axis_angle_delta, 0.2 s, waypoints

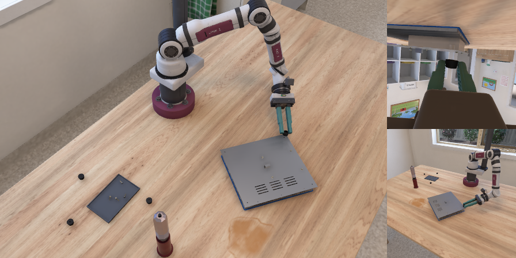R 434 108 61, 60 -73 -33, 77 64 -1, 18. Camera 638 -694 986, -39 50 -77, 78 62 1

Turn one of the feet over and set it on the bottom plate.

position: 0.0 -0.3 -1.1; rotation: -0.46 -0.88 0.06 1.4; gripper: 0.0
